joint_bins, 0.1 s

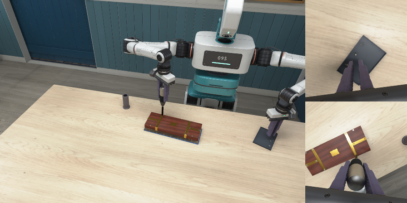R joints 110 70 -92 124 -74 100 95, 349 -292 178, -1 1 -100, -64 -77 0, 37. L joints 114 71 -125 124 -91 76 72, 361 317 45, 1 0 -100, 36 -93 0, 14. Torso joints 275. Base. Camera 1331 -130 938, -76 -17 -62, -22 97 0

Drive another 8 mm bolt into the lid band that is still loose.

94 125 167 130 122 140 132 0 128 129 128 129 127 128 129 28 129 128 128 128
